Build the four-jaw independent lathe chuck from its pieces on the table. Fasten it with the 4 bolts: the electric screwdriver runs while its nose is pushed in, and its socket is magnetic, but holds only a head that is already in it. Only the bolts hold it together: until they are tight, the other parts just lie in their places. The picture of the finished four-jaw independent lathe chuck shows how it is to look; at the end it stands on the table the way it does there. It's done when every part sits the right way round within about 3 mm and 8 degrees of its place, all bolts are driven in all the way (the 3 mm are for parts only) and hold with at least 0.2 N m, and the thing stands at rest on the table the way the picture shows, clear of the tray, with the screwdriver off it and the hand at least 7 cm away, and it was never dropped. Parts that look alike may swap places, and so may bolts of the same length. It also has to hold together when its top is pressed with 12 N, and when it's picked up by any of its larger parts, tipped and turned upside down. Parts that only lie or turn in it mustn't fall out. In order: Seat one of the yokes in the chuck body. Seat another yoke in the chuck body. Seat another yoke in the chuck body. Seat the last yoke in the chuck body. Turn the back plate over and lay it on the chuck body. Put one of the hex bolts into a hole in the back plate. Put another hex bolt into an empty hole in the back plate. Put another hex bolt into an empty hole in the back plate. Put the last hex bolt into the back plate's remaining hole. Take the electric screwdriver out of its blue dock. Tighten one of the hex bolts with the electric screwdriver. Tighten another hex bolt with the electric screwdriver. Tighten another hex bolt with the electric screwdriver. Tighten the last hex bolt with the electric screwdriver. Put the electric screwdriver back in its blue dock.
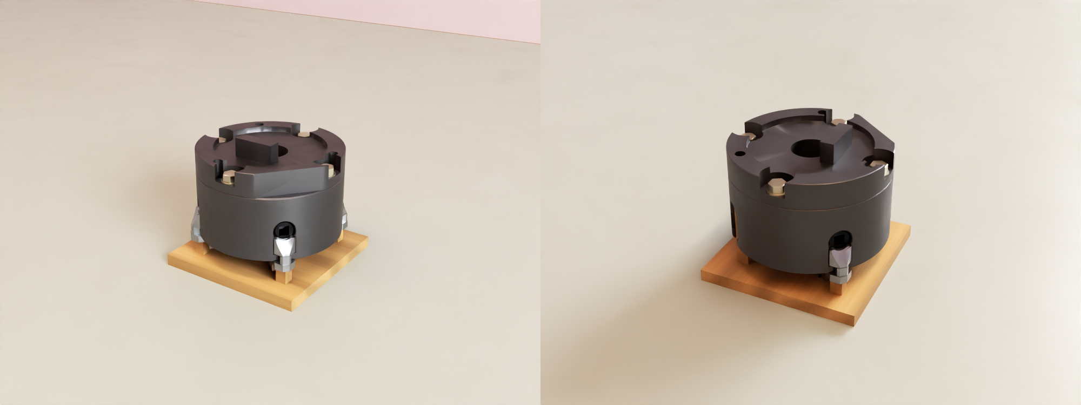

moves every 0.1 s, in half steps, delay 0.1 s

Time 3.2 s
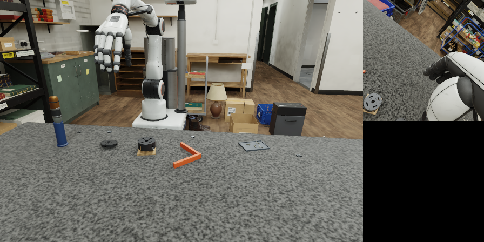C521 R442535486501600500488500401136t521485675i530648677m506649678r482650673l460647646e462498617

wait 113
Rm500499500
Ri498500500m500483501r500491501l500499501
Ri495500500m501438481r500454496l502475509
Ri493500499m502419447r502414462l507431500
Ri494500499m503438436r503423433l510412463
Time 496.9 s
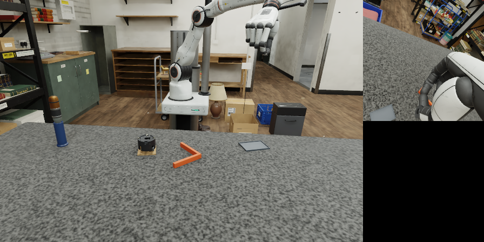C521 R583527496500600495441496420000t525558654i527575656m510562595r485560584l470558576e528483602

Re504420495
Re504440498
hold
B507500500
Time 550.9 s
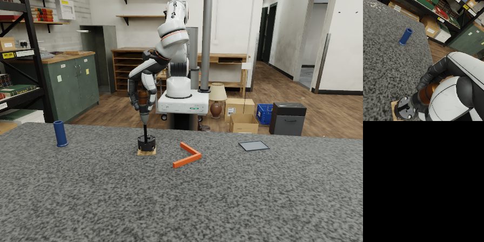C521 R464570468501600501420501559028t521544675i533593678m508594677r486561579l469559572e495484552

R502506504t502522493
hold
hold
R500506504t506522493m500485494
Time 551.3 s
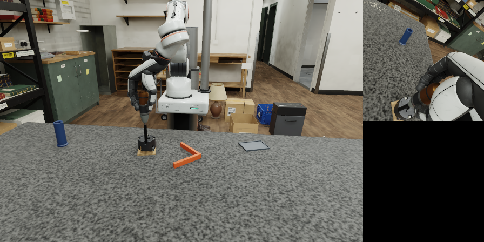C521 R464571468501600501419501559028t513544675i533590677m509596677r486561579l469559572e495484552

Rt513522493i498495498
Rt507523493i498492498
R499506503t504522493m500486495
Ri498489497
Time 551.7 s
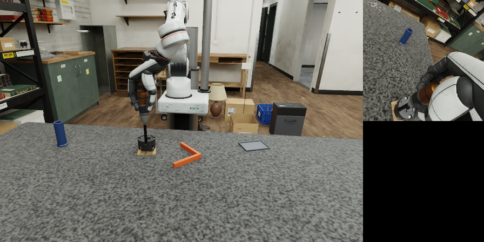C521 R464571468501600501419501559028t523544675i533594678m509594677r486561579l469559572e495484552

hold
Rm500487495
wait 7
R499502503
R499498503
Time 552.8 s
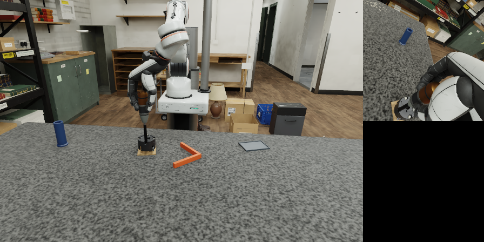C521 R464571468502600501420501559028t523544675i533594678m509594677r486561579l469559572e495484552

R499494503t501522493
R500486504
R500478504
R500470509
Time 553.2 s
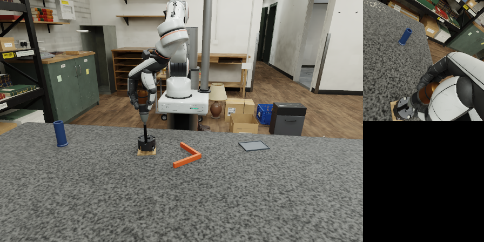C521 R464568468502600501420501559028t522544675i533594678m509594677r486561579l469559572e495484553

R501470515
R499480528
R497488538
R496492543
